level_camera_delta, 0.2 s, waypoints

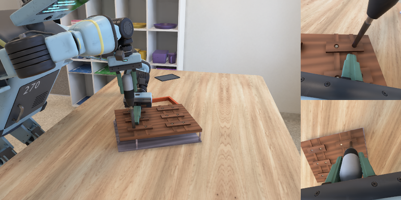R -80 309 861, 11 99 -7, -97 9 -21, 36. L -58 454 898, -5 57 -82, -100 2 7, 0. Base. Camera 1286, 0 38 93, 100 1 0

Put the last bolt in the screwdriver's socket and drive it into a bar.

R501499501502500501490 L496529502507501502500 B500500500
